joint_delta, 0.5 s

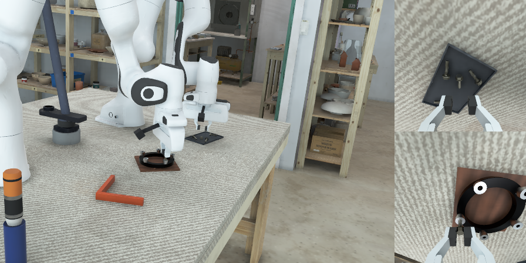R joints 32 20 7 139 -8 20 -179, 432 -49 63, 0 0 -100, -70 71 0, 10. L joints -60 21 50 156 -60 19 -29, 419 333 52, 0 0 -100, -97 -23 0, 22. Camera 952 -1217 528, -32 90 -29, 93 36 9

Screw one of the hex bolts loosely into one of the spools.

R502517496496494488505495
